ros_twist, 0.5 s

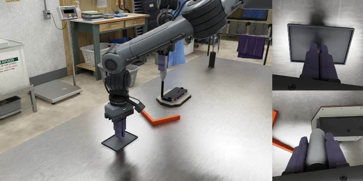R 379 49 182, 0 2 -100, -32 -95 -2, 31. L 513 396 28, 0 1 -100, 61 79 0, 6. Base. Camera 349 1130 513, 13 -91 -39, -99 -14 0

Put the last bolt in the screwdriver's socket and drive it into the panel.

right_twist: {linear: {x: -0.002, y: -0.054, z: -0.005}, angular: {x: 0.35, y: 0.00, z: -0.01}}
right_gripper: {position: 0.000}
left_twist: {linear: {x: -0.023, y: 0.022, z: -0.027}, angular: {x: 0.00, y: 0.00, z: 0.00}}
left_gripper: {position: 0.006}
cmd_vel: {linear: {x: 0.000, y: 0.000}, angular: {z: 0.000}}
